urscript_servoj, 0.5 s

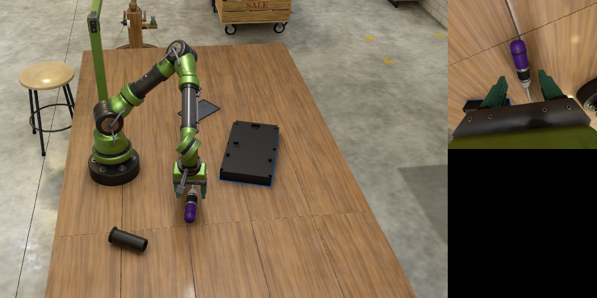R joints -9 49 -78 118 30 90 157, 239 -228 838, 4 20 -98, -98 18 0, 66. Camera 143 -1389 1902, 13 78 -61, 99 -14 3
servoj([-0.1639, 0.8476, -1.3634, 2.0662, 0.5218, 1.5661, 2.7462])
rq_move(77)

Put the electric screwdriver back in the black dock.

servoj([-0.1351, 0.8705, -1.3357, 2.0626, 0.5533, 1.5505, 2.7298])
rq_move(93)
